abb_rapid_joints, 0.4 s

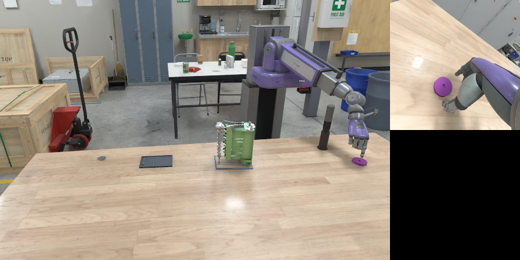R joints -19 73 77 -29 -44 54, 671 158 57, 2 5 -100, 95 -32 1, 43, tips 15 5 122, 15 90 122, 6 36 87, -8 31 78, -18 32 70. Torso joints 679. Base. Camera 1661 -678 659, -90 9 -42, 11 99 -1
MoveAbsJ [-18.5,73.1,77.2,-28.5,-44.4,54.0], vmax, fine, tool0;
g_MoveTo 42.9;
Set_thumb [15.3,4.9,121.9];
Set_index [15.5,89.7,122.1];
Set_middle [6.1,35.9,86.7];
Set_ring [-8.5,31.2,78.2];
Set_little [-18.4,31.8,70.2];
Set_torso [678.7];
Set_base [0.0,0.0,0.0];

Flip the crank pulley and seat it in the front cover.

MoveAbsJ [-18.6,71.5,93.2,-29.3,-43.1,55.2], vmax, fine, tool0;
Set_thumb [15.2,4.9,121.9];
Set_index [15.4,90.0,122.5];
Set_middle [6.0,36.2,86.8];
Set_ring [-8.5,31.2,78.1];
Set_little [-18.2,32.0,70.5];
Set_base [0.0,0.1,0.0];
